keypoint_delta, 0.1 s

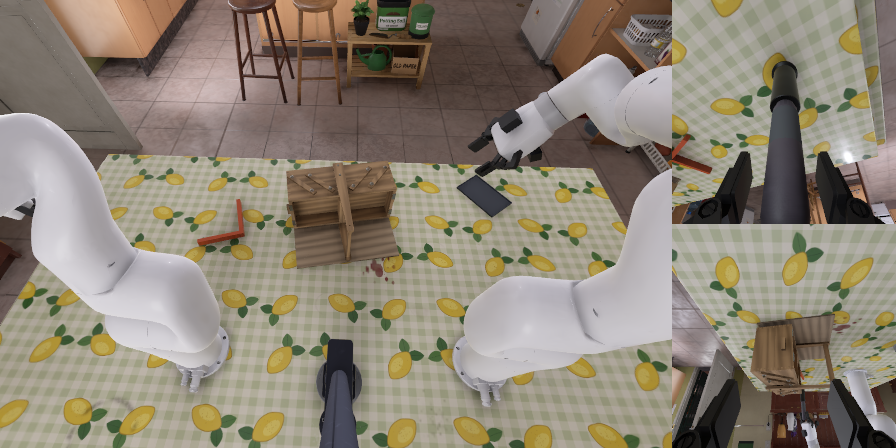R 353 542 556, -57 82 2, -3 0 -100, 75. L -704 600 440, 16 95 27, -86 0 51, 56. Camera 796, 0 83 55, 100 0 0

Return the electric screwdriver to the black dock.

L497488497
